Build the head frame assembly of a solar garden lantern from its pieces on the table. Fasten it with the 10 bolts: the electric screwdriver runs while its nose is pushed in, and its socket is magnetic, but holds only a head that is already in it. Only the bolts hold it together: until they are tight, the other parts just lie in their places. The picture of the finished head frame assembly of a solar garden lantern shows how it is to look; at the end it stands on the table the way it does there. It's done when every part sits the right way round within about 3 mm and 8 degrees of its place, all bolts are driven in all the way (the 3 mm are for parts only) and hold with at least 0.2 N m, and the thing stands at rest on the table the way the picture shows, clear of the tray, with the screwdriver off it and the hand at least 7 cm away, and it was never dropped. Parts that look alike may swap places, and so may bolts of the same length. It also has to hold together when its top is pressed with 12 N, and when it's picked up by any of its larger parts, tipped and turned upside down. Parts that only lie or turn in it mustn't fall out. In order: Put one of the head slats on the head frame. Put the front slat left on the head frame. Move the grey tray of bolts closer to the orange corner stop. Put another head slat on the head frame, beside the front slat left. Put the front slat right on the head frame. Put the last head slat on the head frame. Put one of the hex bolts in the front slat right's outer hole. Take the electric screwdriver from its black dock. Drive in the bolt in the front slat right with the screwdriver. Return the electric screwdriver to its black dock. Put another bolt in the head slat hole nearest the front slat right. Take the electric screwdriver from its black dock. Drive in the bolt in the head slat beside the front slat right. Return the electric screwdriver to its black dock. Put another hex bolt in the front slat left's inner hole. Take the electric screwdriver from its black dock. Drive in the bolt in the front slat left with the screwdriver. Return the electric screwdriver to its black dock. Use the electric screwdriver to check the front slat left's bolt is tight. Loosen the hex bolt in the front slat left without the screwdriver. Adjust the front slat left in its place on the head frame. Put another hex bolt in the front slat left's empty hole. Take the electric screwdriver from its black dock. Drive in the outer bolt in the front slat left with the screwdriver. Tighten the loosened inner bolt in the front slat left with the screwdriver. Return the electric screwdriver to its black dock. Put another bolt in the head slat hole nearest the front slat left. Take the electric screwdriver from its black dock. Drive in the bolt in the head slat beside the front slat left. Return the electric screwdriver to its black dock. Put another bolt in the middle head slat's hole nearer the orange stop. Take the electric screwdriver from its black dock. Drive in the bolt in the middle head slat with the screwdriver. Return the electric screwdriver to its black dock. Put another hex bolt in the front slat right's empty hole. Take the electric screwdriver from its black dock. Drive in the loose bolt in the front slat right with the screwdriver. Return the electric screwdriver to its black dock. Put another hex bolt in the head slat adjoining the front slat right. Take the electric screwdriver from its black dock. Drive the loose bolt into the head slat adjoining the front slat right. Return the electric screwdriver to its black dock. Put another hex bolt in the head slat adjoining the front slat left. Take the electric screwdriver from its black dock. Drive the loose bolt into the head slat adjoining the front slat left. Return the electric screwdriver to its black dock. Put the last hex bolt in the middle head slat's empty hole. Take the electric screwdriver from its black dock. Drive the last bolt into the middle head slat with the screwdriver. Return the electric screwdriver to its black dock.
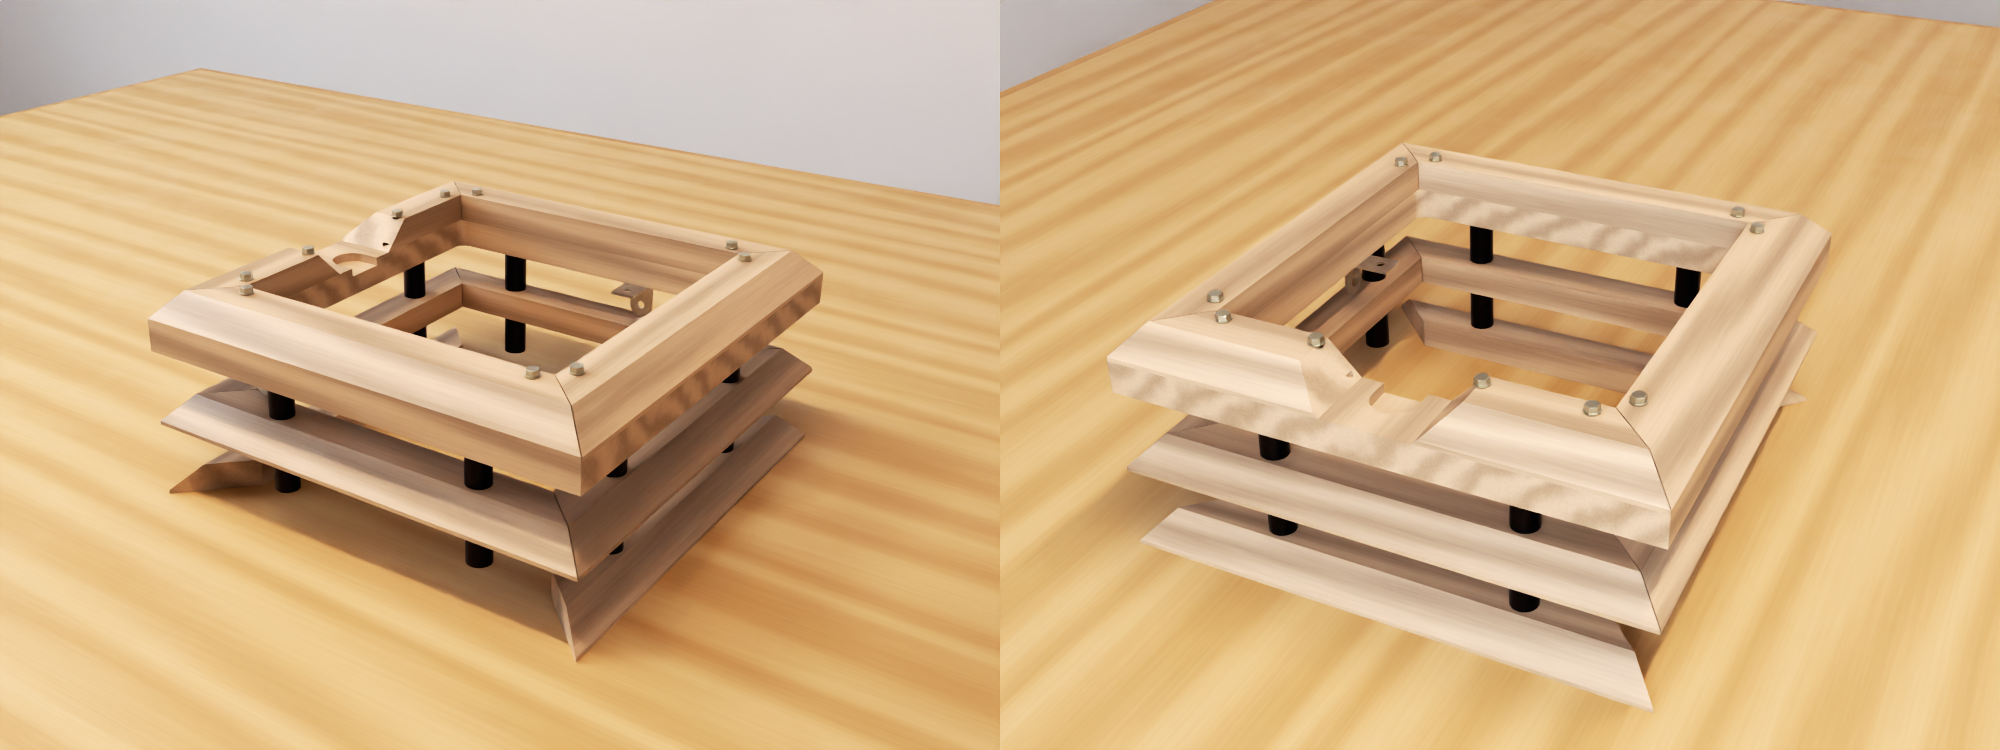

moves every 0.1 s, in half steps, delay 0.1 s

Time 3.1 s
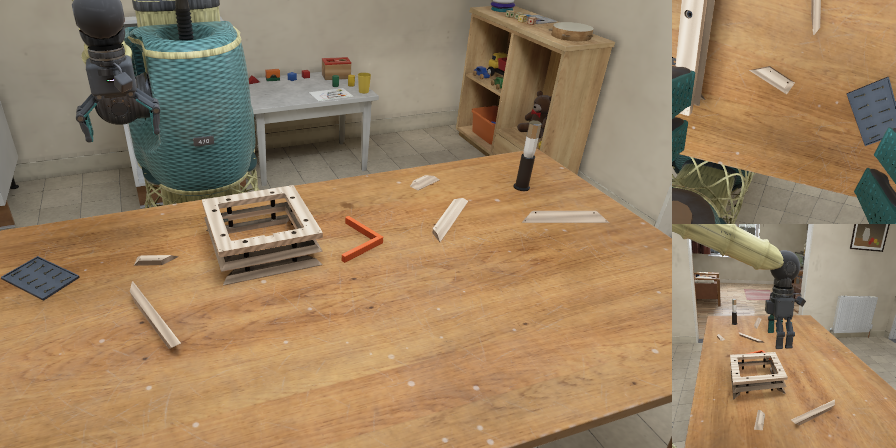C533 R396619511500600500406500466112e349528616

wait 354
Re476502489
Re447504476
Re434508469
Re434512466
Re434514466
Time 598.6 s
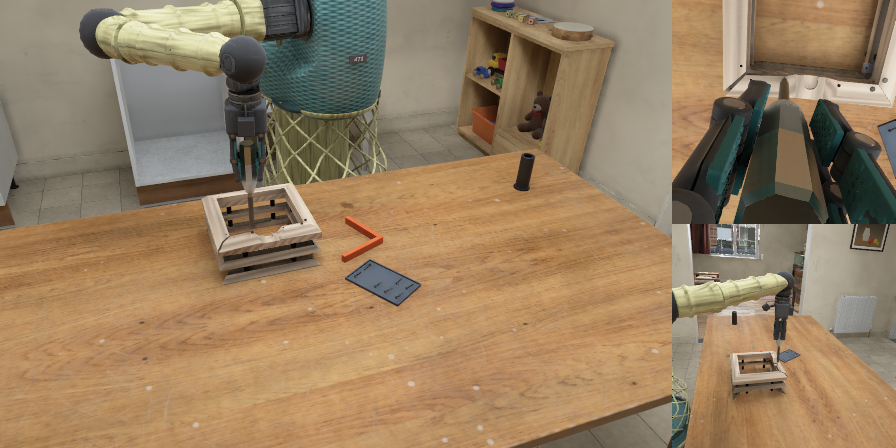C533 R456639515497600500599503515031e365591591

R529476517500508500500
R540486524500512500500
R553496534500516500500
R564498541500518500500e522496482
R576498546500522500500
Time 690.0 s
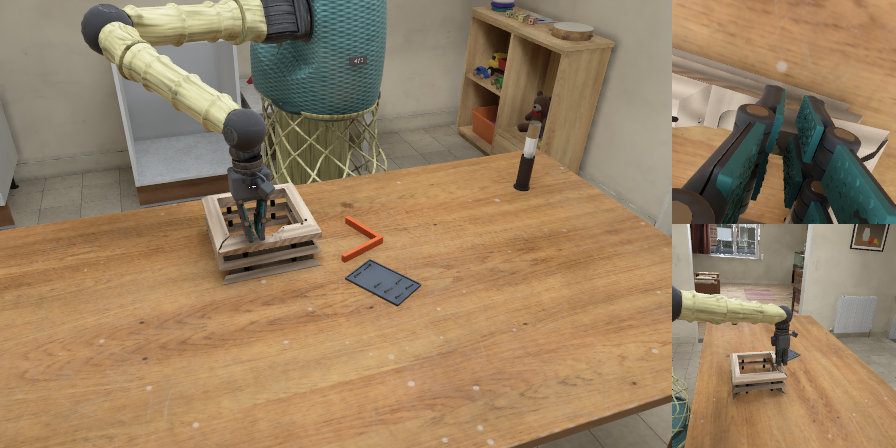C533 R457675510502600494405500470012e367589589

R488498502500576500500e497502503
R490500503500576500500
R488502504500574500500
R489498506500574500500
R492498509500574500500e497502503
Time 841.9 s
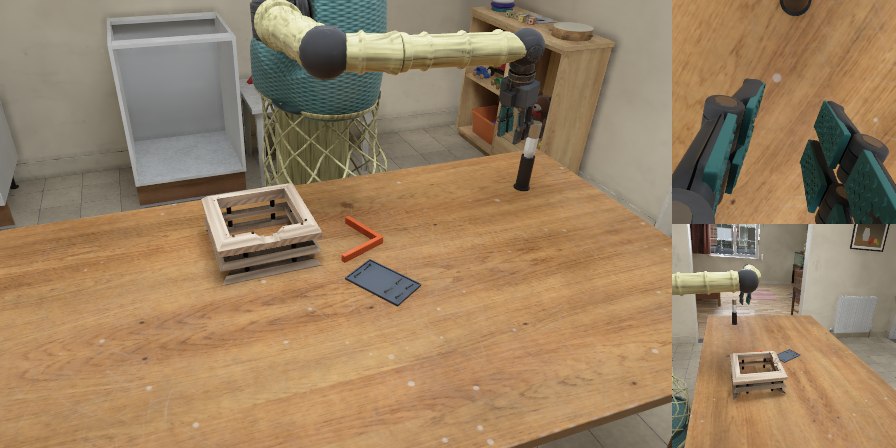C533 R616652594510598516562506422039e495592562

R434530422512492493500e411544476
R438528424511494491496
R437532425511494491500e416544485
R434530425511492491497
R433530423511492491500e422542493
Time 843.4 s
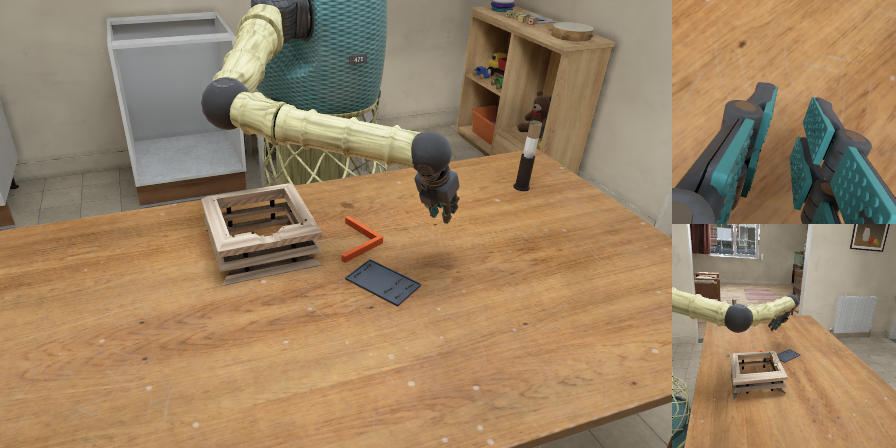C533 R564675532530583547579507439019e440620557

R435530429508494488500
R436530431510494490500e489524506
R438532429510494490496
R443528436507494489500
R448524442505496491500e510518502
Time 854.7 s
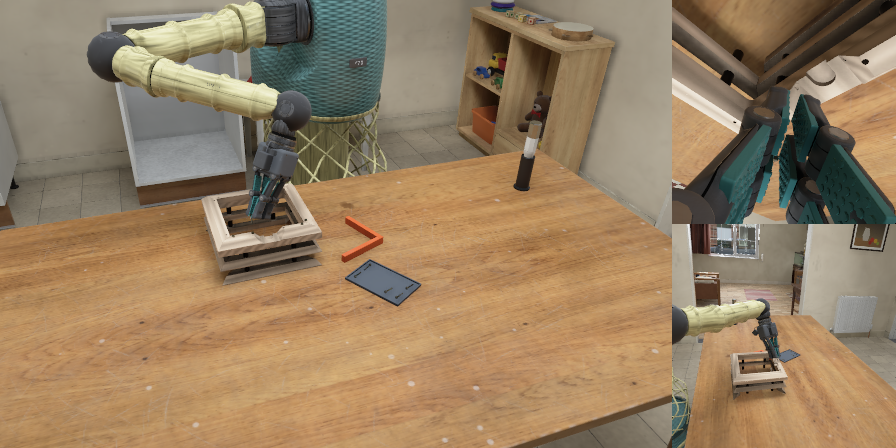C533 R458668520468586461577500437006e368604588

R454506507481502515500
R471518505488502510500
R487526503494500505500
R495524504
R500516503
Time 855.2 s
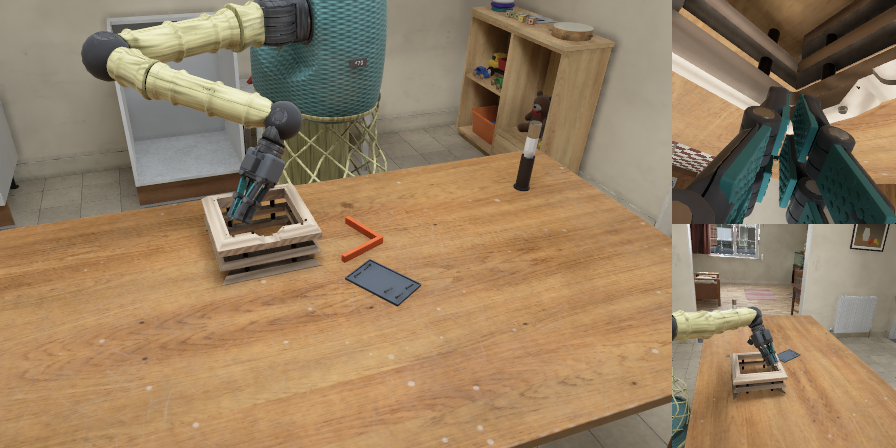C533 R449672521460577451577499436006e362605593

hold
hold
R500500500
hold
hold
hold
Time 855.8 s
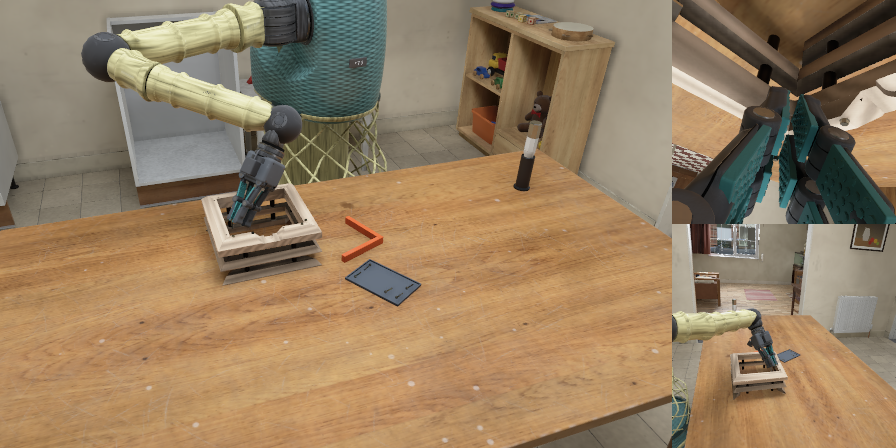C533 R449674521460577451577499436006e362606593

R501498502
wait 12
R497500497
R495500494
R494500492
R495500494
R494498492498500501500
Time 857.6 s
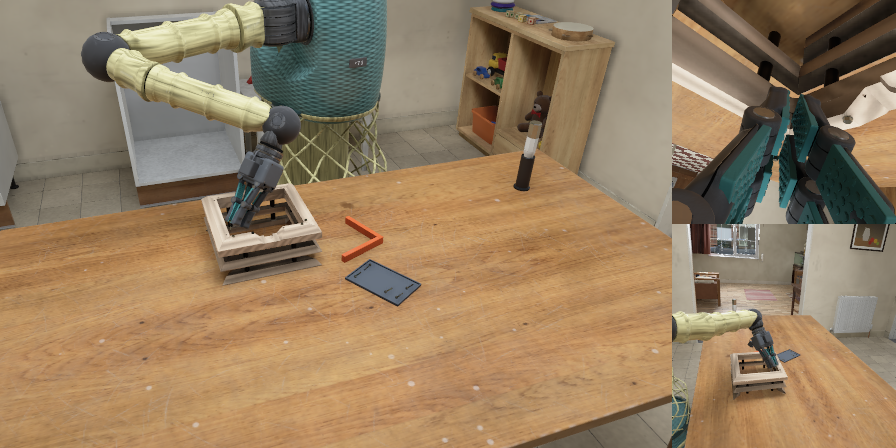C533 R448674520460577451577499436006e362606593

R494498492
R495500494
R496502495
R496502495
R497502497
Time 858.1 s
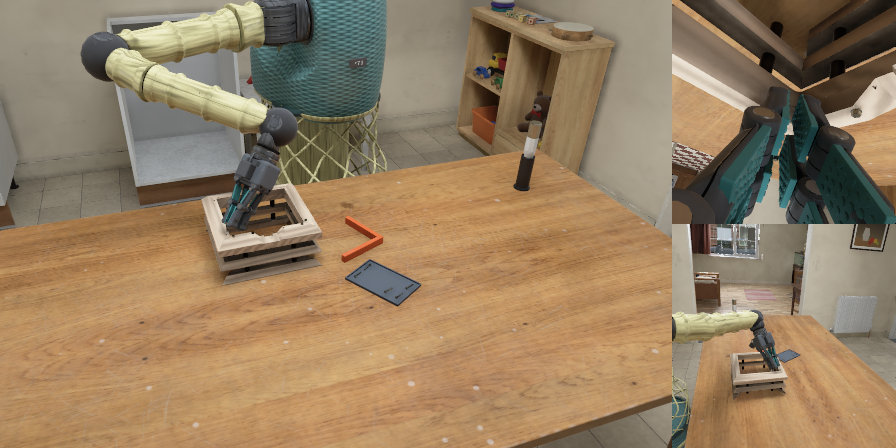C533 R446674518460577450577499436006e361606594

R500502500
R503504500
R503506500
R501506502
R501504502
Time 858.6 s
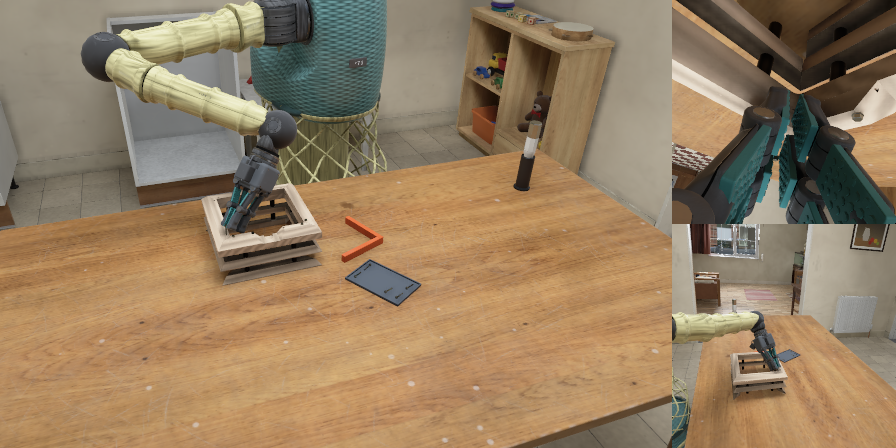C533 R446676517460577450577499436006e362606593

R501502502
hold
R501500502
R501502502
R501504502
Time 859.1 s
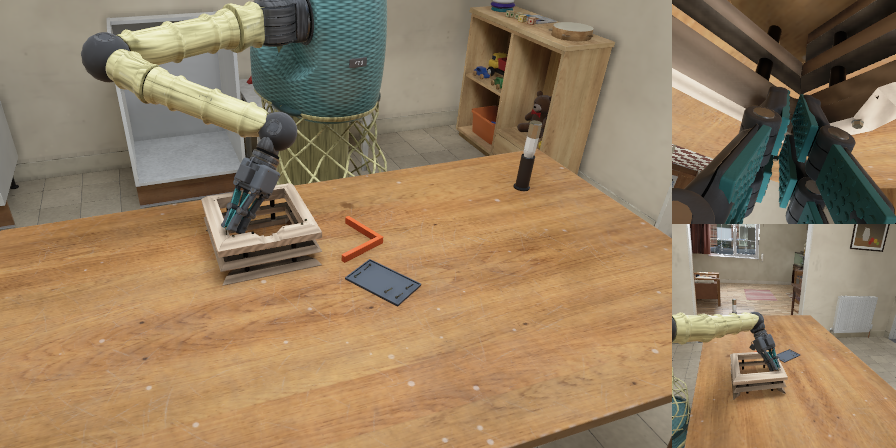C533 R446677517460577450577499436006e362606593

hold
hold
hold
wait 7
R501498502500500500505
hold
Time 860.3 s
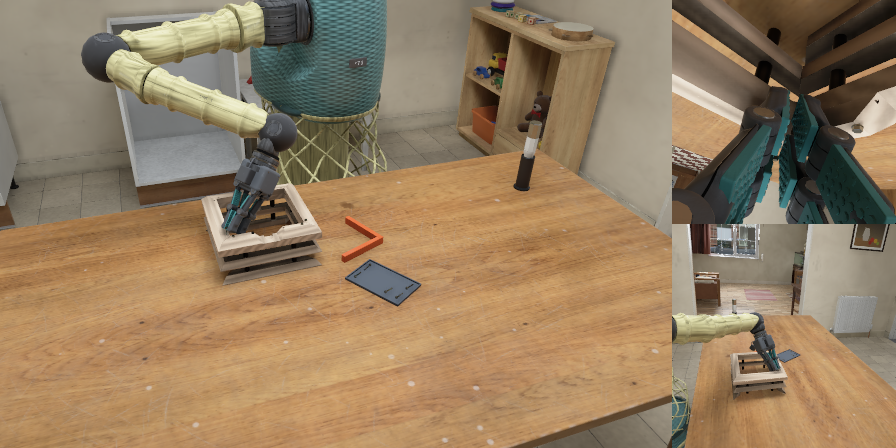C533 R446677517460577450577499436006e362606593

hold
R500500500
hold
hold
hold
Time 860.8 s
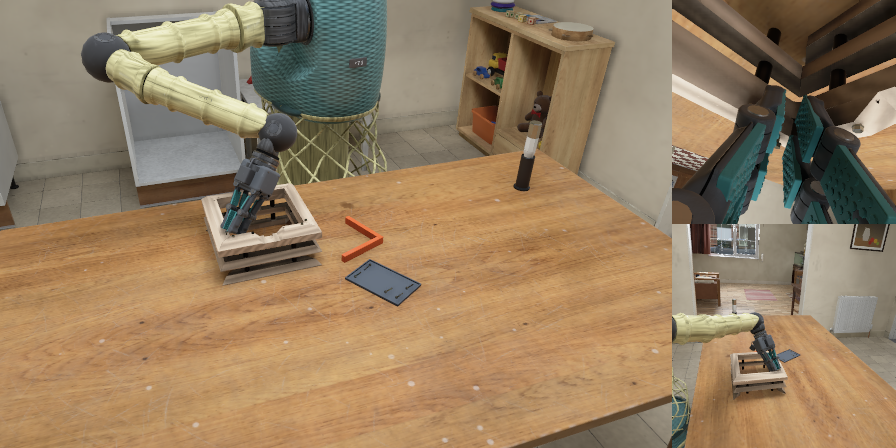C533 R446677517460577450577499436011e362606593

hold
hold
hold
hold
hold
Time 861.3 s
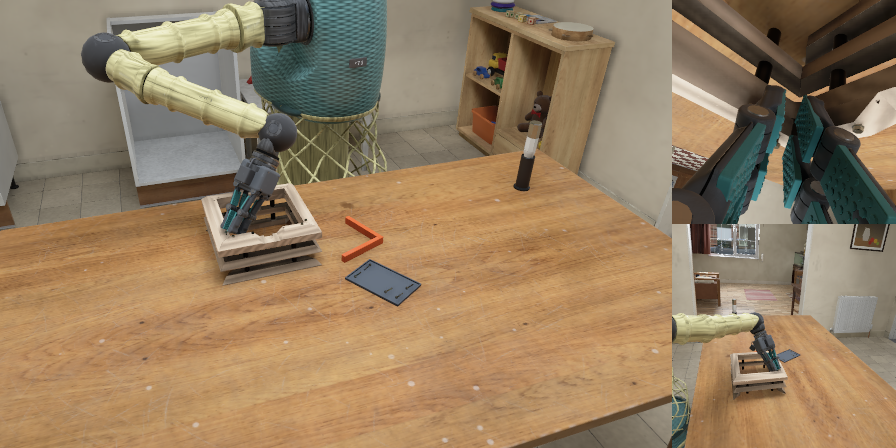C533 R446677517460577450577499436011e362606593

hold
hold
hold
hold
hold
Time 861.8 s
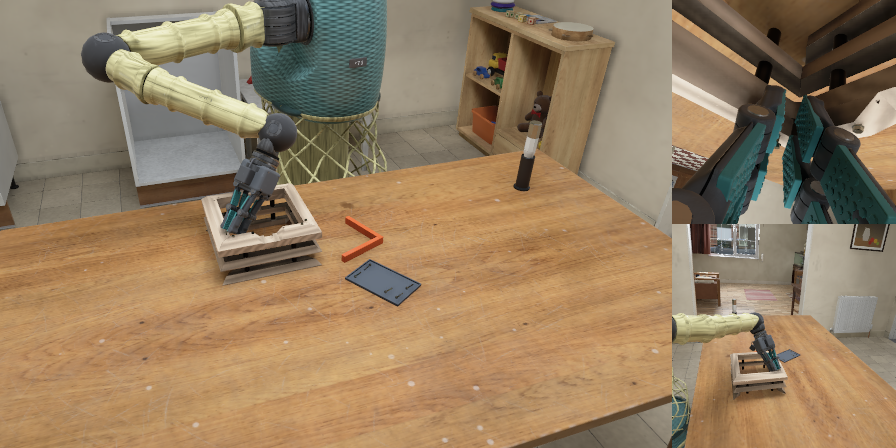C533 R446677517460577450577499436011e362606593

hold
hold
hold
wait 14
R501498502
R501492502
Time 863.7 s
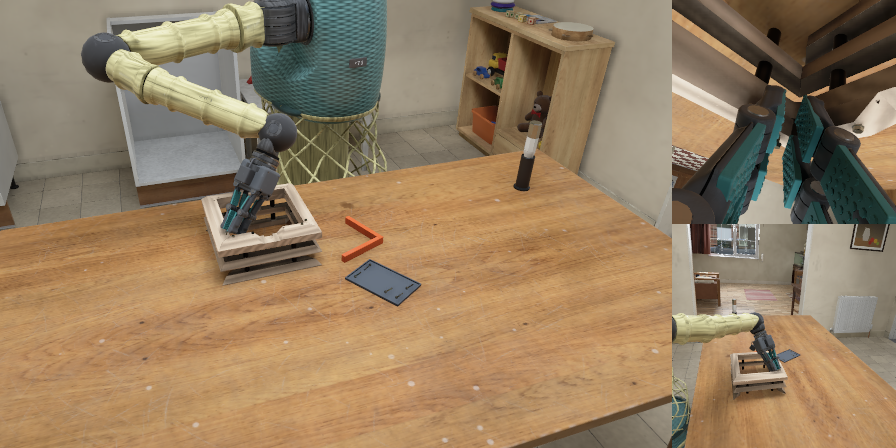C533 R446677517460577450577499436011e362606593

R501486502
R507474505
R517464512502500499505
R536466519503502497500
R553476527503502495500
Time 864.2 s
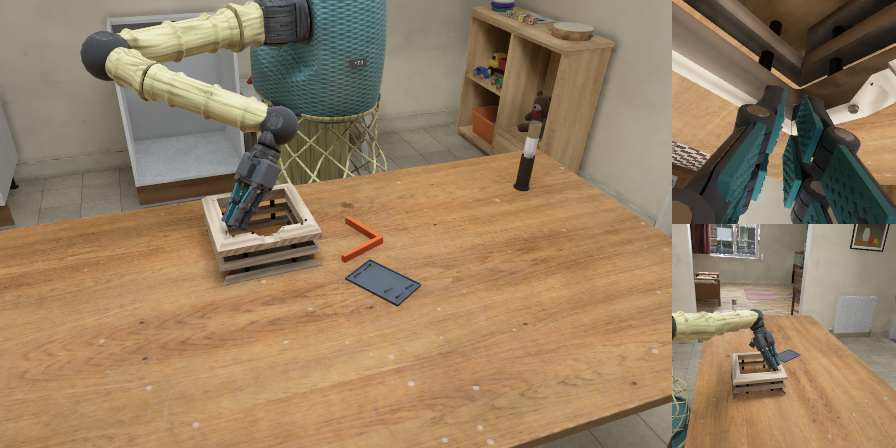C533 R447672519460577451577499436012e362605593

R570484536503502495500e535500467
R581484543505504493500
R589484546507504492500
R594484550507504492504e561494451
R596486551507504492500
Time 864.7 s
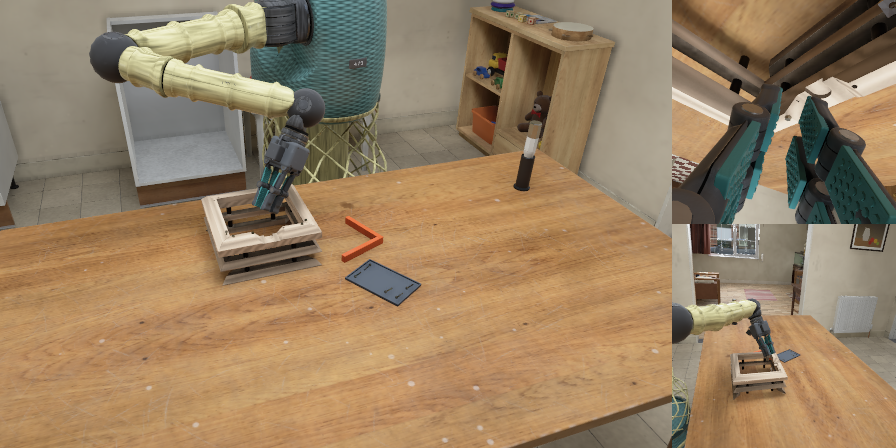C533 R466667528464581455575497434016e372603584

R594488550507504492505
R594488550507504492500e573498454
R597486550507504492500e579482454
R597488550507504492500e583462456
R594486550507504492504e585446462
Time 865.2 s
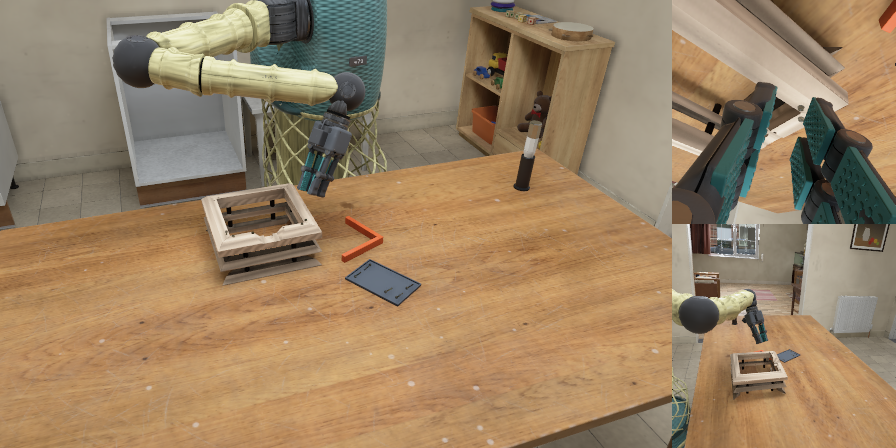C533 R491664542468586460572495431023e391601572

R593486551507504492500e587438468
R593482551507504492500
R597480553508504491503
R597482553509504492505
R597482553508504494500e589488477
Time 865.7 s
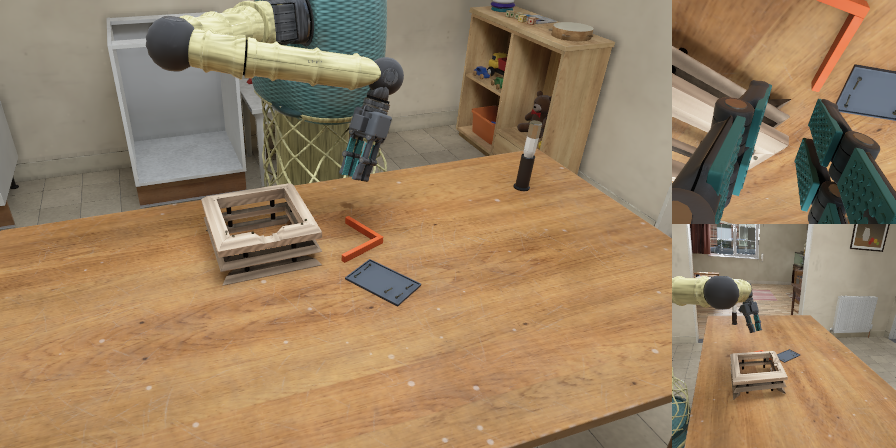C533 R517660555473590466570494428030e414588562

R595484554507504492500e591470483
R594486553507504492500
R596484551507504492505
R596486551508504491500
R593484548508504491500e584494496
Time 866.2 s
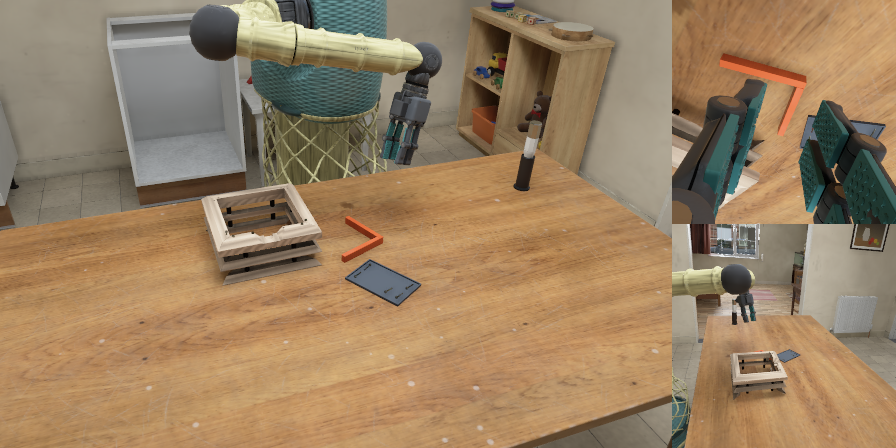C533 R542656570477594473566495425037e440581558

R593482548507504492500e586502498
R594482550507504492504
R596482551507504492500e585498503
R593484551507502492500
R591486552507504492500e583506510
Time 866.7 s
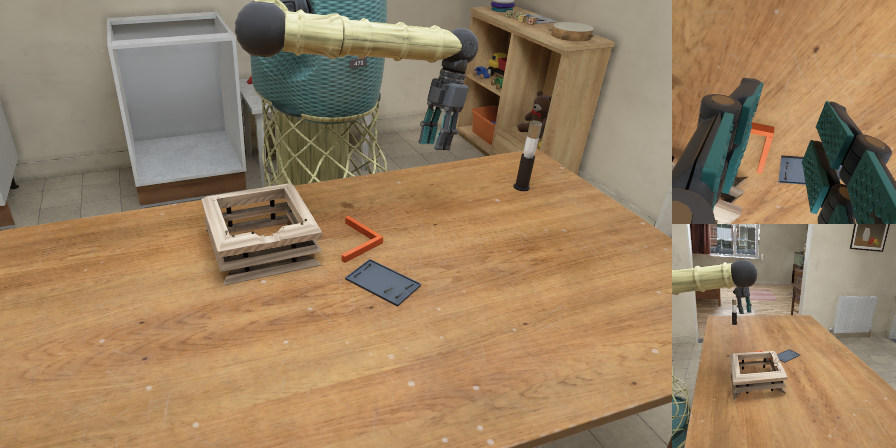C533 R568651583483596480563495422041e464579558

R590488554507504492505
R592488554508504491500e581508514
R594484550507504492500e581506517
R593488548507504492500
R595488547507504492504e580506525
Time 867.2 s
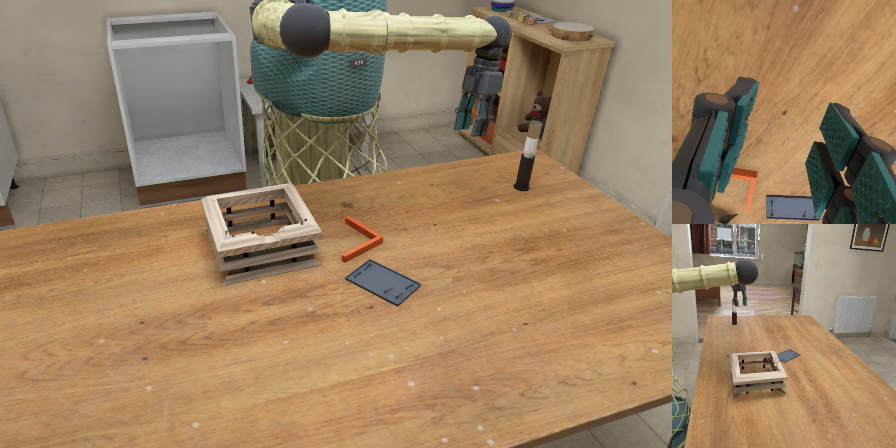C533 R592648597488598487560496420046e487580562

R595484547507504492500e578508527
R593484551507504492500e578508530
R591484552507504492500
R590486551507504492504e573506533
R583486546507504492500
